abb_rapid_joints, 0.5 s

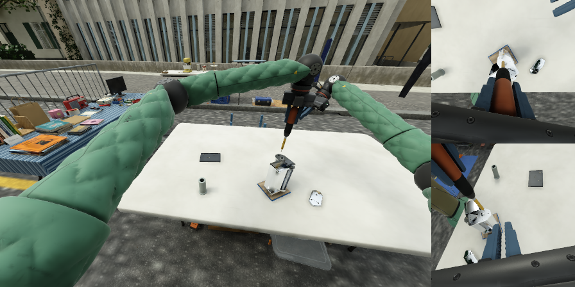R joints 78 41 -56 67 -62 107 -80, 904 -325 371, -30 64 -70, 91 42 -1, 8. L joints 99 3 -84 77 -83 98 61, 782 -241 402, 0 0 -100, -23 -97 0, 29. Torso joints 661. Base. Camera 155 7 678, 82 12 -56, 14 -99 -1
T_ROB_R: MoveAbsJ [77.7,41.5,-56.4,66.6,-62.2,107.1,-80.3], vmax, fine, tool0;
T_ROB_R: g_MoveTo 8.3;
T_ROB_L: MoveAbsJ [99.2,2.7,-83.8,76.8,-82.7,98.2,61.5], vmax, fine, tool0;
T_ROB_L: g_MoveTo 29.5;
Set_torso [661.1];
Set_base [0.0,0.0,0.0];

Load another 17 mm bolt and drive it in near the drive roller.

T_ROB_R: MoveAbsJ [77.7,41.6,-56.3,66.7,-62.2,107.1,-80.3], vmax, fine, tool0;
T_ROB_R: g_MoveTo 9.2;
T_ROB_L: MoveAbsJ [98.8,2.7,-84.1,76.9,-82.9,97.9,61.5], vmax, fine, tool0;
T_ROB_L: g_MoveTo 0.0;
